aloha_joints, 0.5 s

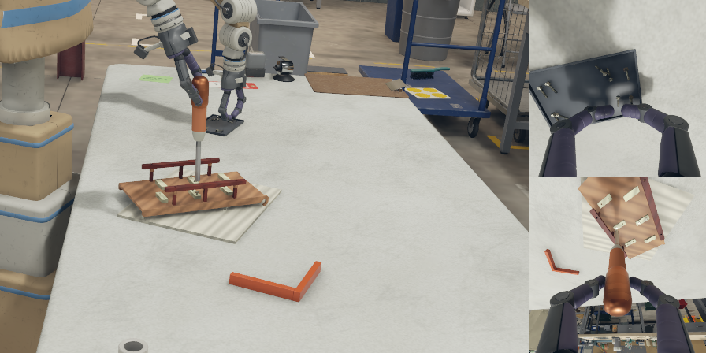R joints 111 26 -107 103 -67 -10 68, 500 -179 249, 45 8 -89, -14 99 1, 29, tips 0 -24 145, 0 22 146. L joints 80 46 -111 77 -61 -5 19, 402 420 14, 2 7 -100, 22 97 7, 8, tips 0 13 130, 0 -12 130. Torso joints 522. Base. Camera 1027 -1787 739, -21 91 -36, 96 26 9
[1.391, 0.808, -1.941, 1.347, -1.063, -0.090, 0.339, 0.07, 0.000, 0.013, 0.130, 0.000, -0.012, 0.130, 1.929, 0.455, -1.867, 1.789, -1.174, -0.167, 1.187, 0.23, 0.000, -0.024, 0.145, 0.000, 0.022, 0.146, 0.522, 0.000, 0.000, 0.000]

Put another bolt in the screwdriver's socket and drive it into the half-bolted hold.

[1.353, 0.790, -1.957, 1.319, -1.013, -0.105, 0.280, 0.05, 0.000, 0.012, 0.130, 0.000, -0.011, 0.130, 1.930, 0.455, -1.866, 1.788, -1.175, -0.165, 1.187, 0.11, 0.000, 0.000, 0.135, 0.000, -0.011, 0.130, 0.522, 0.000, 0.000, 0.000]
